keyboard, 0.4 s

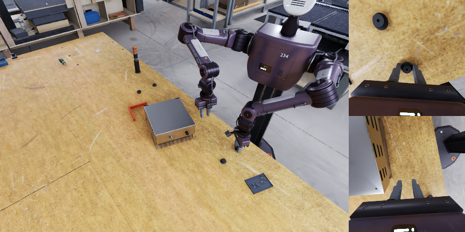R 175 846 874, 4 100 -3, 93 -3 36, 27. L 358 972 737, 0 100 0, -15 0 99, 32. Base. Camera 1748, 0 70 71, 100 0 0

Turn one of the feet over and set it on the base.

R> d34 r14 s6 k12 q7 l14 z26 L> d1 r39 w7 i6 q5 j7 x5
